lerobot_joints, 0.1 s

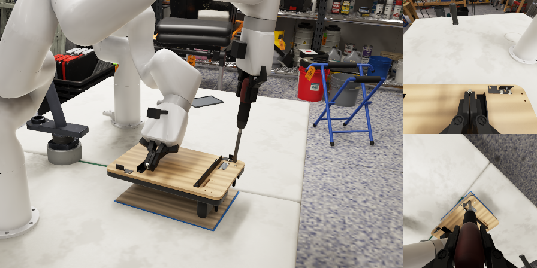R joints 7 29 38 72 -17 90 5, 539 -13 294, -7 -5 -100, 62 -79 0, 33. L joints 101 20 -53 132 103 48 -129, 336 -136 121, -10 -78 -62, -99 13 -1, 2. Camera 670 -1010 610, -22 89 -40, 96 26 5
{"right_j1.pos": 7.4, "right_j2.pos": 29.2, "right_j3.pos": 38.2, "right_j4.pos": 71.7, "right_j5.pos": -17.0, "right_j6.pos": 89.9, "right_j7.pos": 5.3, "right_grip.pos": 37, "left_j1.pos": 100.8, "left_j2.pos": 20.1, "left_j3.pos": -53.3, "left_j4.pos": 131.5, "left_j5.pos": 103.1, "left_j6.pos": 48.4, "left_j7.pos": -128.9, "left_grip.pos": 2}

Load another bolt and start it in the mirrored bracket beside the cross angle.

{"right_j1.pos": 7.8, "right_j2.pos": 30.3, "right_j3.pos": 38.1, "right_j4.pos": 70.3, "right_j5.pos": -17.1, "right_j6.pos": 89.8, "right_j7.pos": 5.2, "right_grip.pos": 0, "left_j1.pos": 100.7, "left_j2.pos": 20.8, "left_j3.pos": -52.9, "left_j4.pos": 131.6, "left_j5.pos": 103.6, "left_j6.pos": 48.6, "left_j7.pos": -129.2, "left_grip.pos": 0}
